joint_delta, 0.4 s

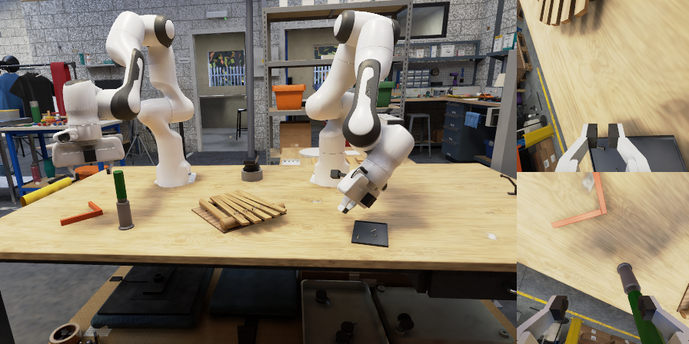R joints 46 2 -56 143 3 36 -46, 521 -441 179, 1 0 -100, -56 83 0, 80. L joints -37 24 31 138 61 32 -14, 532 344 66, 15 -62 -77, -73 45 -51, 12. Camera 1460 197 436, -96 -11 -26, -10 99 -4

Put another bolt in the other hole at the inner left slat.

R499500500500504501496500 L483520455474543537697500
